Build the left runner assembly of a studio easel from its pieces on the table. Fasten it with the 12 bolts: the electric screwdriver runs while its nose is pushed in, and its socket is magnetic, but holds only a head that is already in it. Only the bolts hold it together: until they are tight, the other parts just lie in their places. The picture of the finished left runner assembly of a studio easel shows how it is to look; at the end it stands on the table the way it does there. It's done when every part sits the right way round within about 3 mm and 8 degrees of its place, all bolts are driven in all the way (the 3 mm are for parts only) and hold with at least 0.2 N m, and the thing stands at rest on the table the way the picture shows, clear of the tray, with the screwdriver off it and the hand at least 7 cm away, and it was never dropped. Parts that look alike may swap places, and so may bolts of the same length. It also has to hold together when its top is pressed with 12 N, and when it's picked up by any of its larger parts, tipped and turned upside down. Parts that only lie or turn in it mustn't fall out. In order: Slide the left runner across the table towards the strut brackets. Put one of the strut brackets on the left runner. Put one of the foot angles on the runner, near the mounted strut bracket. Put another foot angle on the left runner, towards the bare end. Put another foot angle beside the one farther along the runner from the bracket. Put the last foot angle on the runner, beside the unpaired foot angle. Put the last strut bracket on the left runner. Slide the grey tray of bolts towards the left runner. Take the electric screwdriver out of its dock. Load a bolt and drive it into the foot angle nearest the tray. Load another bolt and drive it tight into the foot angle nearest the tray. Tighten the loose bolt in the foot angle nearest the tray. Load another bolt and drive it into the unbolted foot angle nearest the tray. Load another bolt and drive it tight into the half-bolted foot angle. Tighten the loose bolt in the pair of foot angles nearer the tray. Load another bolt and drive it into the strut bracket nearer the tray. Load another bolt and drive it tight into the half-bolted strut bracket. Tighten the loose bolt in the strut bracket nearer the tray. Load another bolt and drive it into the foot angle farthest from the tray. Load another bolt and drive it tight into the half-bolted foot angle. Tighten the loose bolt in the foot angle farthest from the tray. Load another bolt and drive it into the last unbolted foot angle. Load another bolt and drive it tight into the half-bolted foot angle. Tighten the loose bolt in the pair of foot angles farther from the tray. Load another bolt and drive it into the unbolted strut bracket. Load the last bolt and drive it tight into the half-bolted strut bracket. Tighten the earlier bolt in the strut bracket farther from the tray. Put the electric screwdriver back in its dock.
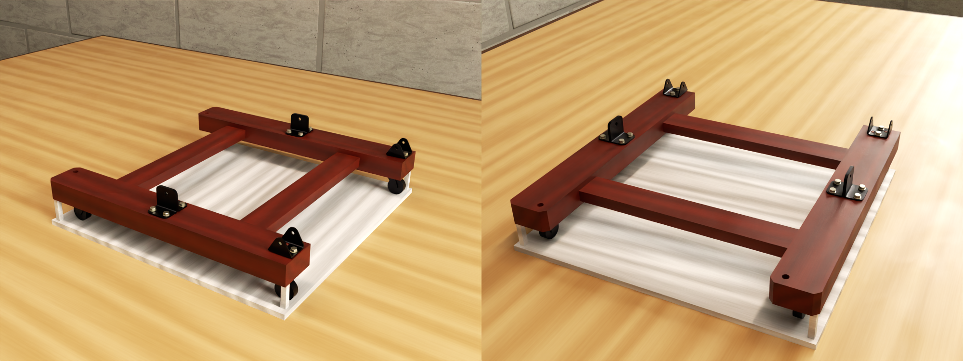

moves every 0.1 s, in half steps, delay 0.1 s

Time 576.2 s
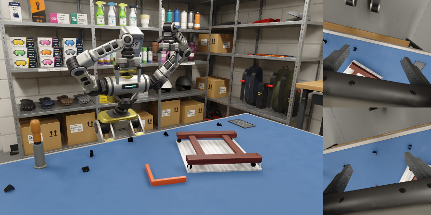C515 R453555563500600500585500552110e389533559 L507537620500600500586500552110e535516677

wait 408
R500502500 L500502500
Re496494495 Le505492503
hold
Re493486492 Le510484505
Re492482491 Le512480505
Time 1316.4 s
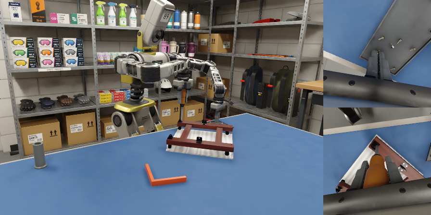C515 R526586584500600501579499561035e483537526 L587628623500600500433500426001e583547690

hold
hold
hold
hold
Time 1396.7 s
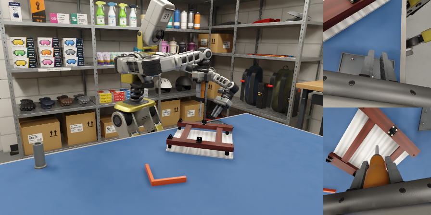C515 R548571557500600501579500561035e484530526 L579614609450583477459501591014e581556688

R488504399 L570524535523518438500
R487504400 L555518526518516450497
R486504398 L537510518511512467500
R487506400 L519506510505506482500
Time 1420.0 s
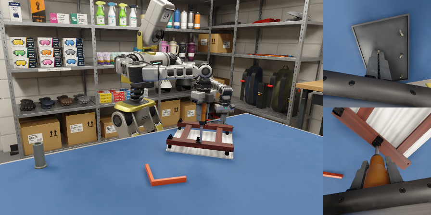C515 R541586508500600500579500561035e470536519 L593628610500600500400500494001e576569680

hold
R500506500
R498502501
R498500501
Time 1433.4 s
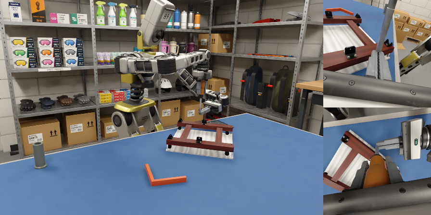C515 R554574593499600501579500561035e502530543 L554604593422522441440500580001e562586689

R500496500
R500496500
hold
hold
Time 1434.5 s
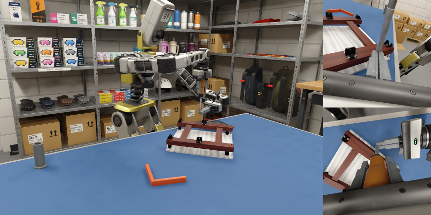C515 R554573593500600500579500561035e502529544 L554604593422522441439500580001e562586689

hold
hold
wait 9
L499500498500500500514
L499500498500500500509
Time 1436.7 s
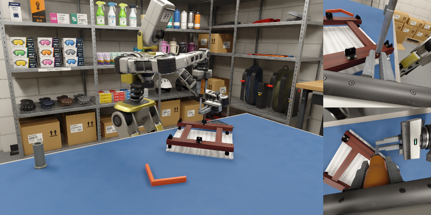C515 R554573593500600500579500561035e502529543 L553603593422522441440500580010e562586689

R500486500
R500484500
R500482500
R500482500
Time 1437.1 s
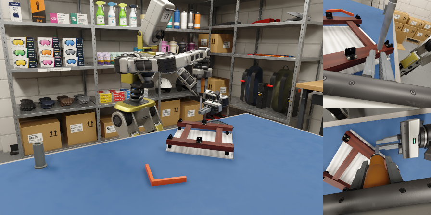C515 R554571593500600501579500561035e502528544 L553604593422522441439500580009e562586689

R500484500
R500490500
R500494500
hold
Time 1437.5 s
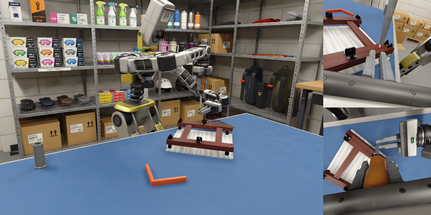C515 R554568593500600501579500561035e502526544 L553604593422522441439500580009e562586689

hold
hold
hold
hold
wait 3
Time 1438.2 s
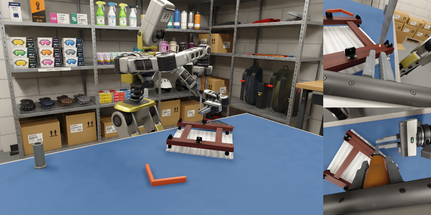C515 R554568593500600501579500561035e502526544 L553604593422522441439500580009e562586689

hold
hold
hold
hold
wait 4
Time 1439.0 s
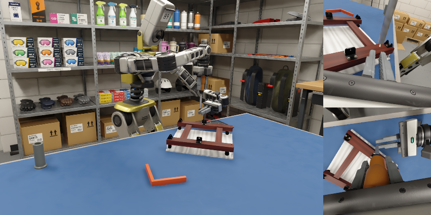C515 R554568593500600501579500561035e502526544 L553604593422522441439500580009e562586689

hold
hold
hold
hold
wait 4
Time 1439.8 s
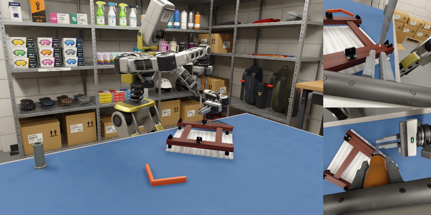C515 R554568593500600501579500561035e502526544 L553604593422522441439500580009e562586689

L501500502
R496500490 L508498506
R495502476 L517500514503502497500
R490504455 L531506523511508485500
R489504438 L543516531518516471500
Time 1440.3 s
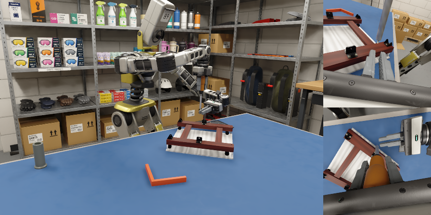C515 R553568590500600501579500561035e501527542 L555603595422523442440500580009e563586689

R488504423 L550526536526524456500
R488506413 L554534538532530443500
R486506408 L560538538534532433500
R486508408 L563538538530534428500
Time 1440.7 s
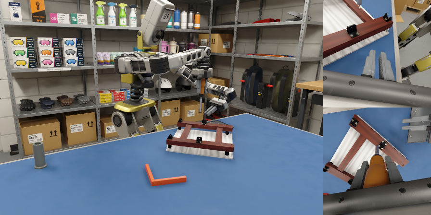C515 R551570574500600501579500561035e492528533 L566609602427556462455502589009e571577686

R485506407 L567536537525534425500
R484506405 L570534535522534425500
R484504405 L566530530516532430500
R485504407 L559524525510528438500
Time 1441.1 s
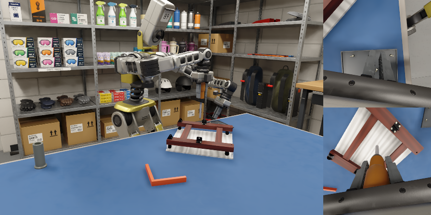C515 R547571553500600501579500561035e482530525 L581617610464593492481501598009e576568683

R484504408 L543516519506520455500
R484502408 L525508510503512473500
R485502407 L511502504502506487500
R485504407 L504500502
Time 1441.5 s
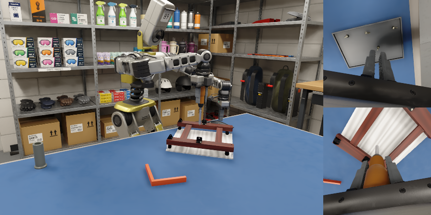C515 R543573532500600501579500561035e473531520 L591621614498600500497500600009e577566685

R485508412
R485508422
R489508438
R492510457
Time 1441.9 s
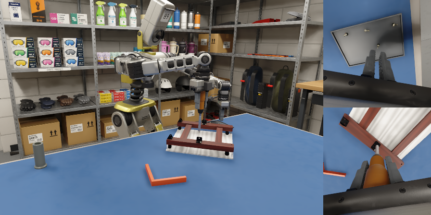C515 R540574513500600501579500561035e469532518 L591621614500600500498500600009e577566685

R496510477
R501508492
hold
hold
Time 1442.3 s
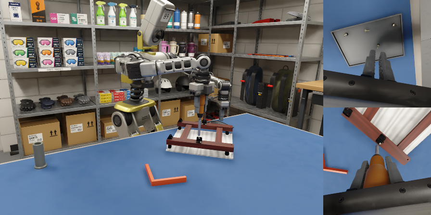C515 R539577507500600500579500561035e468532518 L591621614500600500498500600009e577566685

R500498500
hold
hold
hold
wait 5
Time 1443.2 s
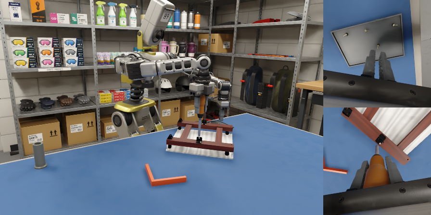C515 R539577507500600500579500561035e468532518 L591621614500600500498500600009e577566685

hold
hold
hold
hold
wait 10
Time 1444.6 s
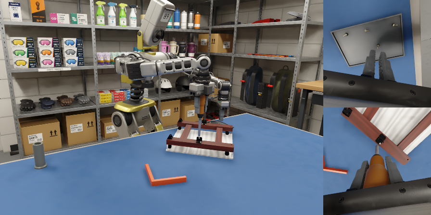C515 R539577507500600500579500561035e468532518 L591621614500600500498500600009e577566685

hold
hold
hold
hold
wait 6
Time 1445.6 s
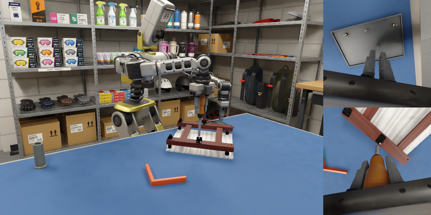C515 R539577507500600500579500561035e468532518 L591621614500600500498500600009e577566685

hold
hold
hold
hold
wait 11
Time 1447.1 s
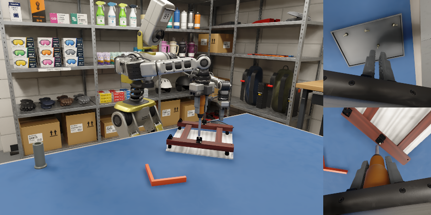C515 R539577507500600500579500561035e468532518 L591621614500600500498500600009e577566685

hold
hold
hold
hold
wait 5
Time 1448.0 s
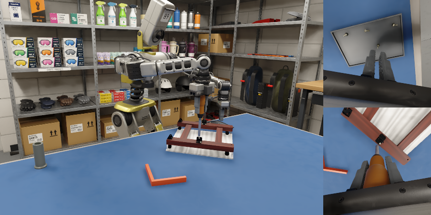C515 R539577507500600500579500561035e468532518 L591621614500600500498500600009e577566685

hold
hold
hold
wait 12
R498500504 L500504500499500498500
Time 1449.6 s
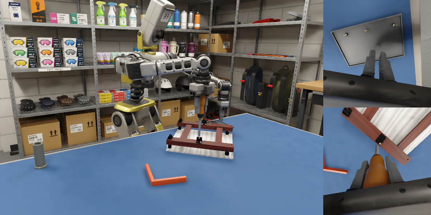C515 R539577507500600500579500561035e468532518 L591621614500600500498500600009e577566685

R494502511 L500508500
R491510514 L498514501
R491518511 L500520500
R494522508 L500524500
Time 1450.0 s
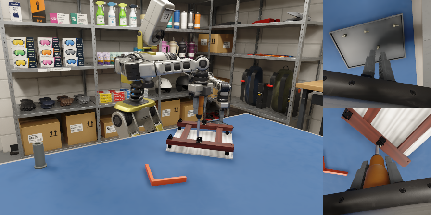C515 R538579509500600500579500561035e467533518 L591623614500600500498500600009e577566685

R498522504 L499524498
R500518500 L498518501
R502512499 L498510501
R501506502
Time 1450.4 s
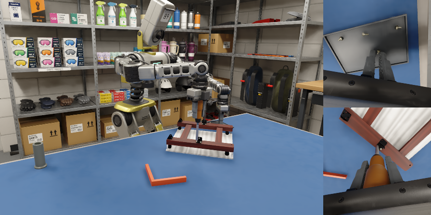C515 R537584509500600500579500561035e466536517 L591628614500600500498500600009e576568685

R501504502 L500502500500500500496
R500506500
R500504500 L500504500500500500497
R500506500
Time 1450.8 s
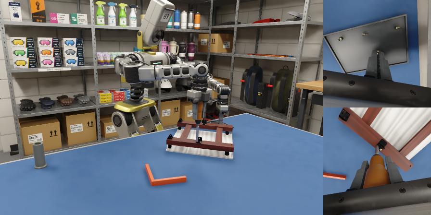C515 R537585510500600500579500561035e466536517 L591628614500600500498500600002e576568685

L500502500
R500508500
R500508500
R500510500
hold
R500510500
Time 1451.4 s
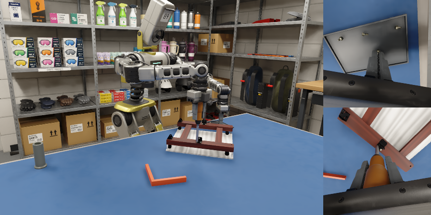C515 R537585510500600500579500561035e466536517 L591628614500600500498500600001e576568685

hold
hold
hold
hold
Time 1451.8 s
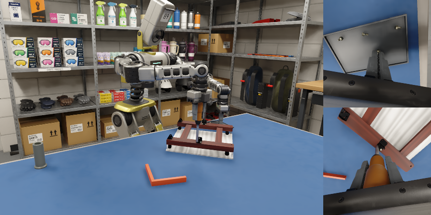C515 R537586509500600500579500561035e466537517 L591628614500600500498500600001e576568685

hold
hold
hold
hold
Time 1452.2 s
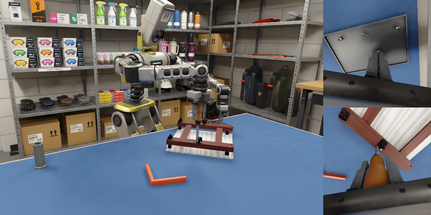C515 R537586509500600500579500561035e466537517 L591628614500600500498500600001e576568685

hold
hold
R500510500
hold
